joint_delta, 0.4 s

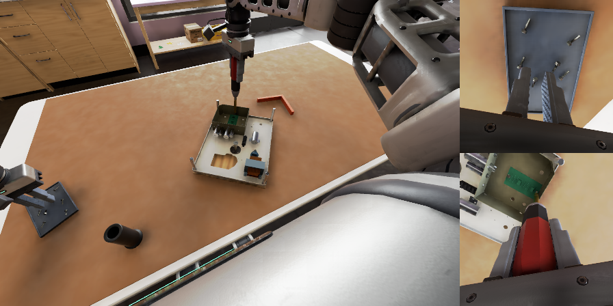R joints 99 31 -103 53 -78 89 -75, 586 -280 960, -2 0 -100, 100 9 -2, 31. L joints 68 60 -83 82 -99 76 -142, 472 383 800, 0 0 -100, -26 96 0, 15. Torso joints 386. Base. Head -25 54. Camera 107 -31 1250, 53 -25 -81, -42 -91 0

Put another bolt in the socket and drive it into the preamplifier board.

R505503502506500504503469 L493498500496498494499500 B500500500 E501500
